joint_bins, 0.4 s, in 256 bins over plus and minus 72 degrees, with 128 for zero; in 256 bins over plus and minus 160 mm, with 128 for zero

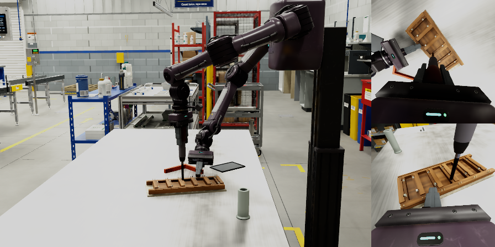R joints 42 9 -114 40 8 33 -130, 438 73 801, 8 85 -51, 100 -9 1, 0. L joints 69 23 -93 71 -76 -13 -73, 500 121 956, -4 2 -100, 50 87 0, 34. Torso joints 925. Base. Camera 343 1708 1336, 9 -98 -19, -100 -9 -1

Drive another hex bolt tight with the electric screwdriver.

128 129 128 130 128 127 128 0 135 132 122 141 127 132 139 0 128 128 128 128
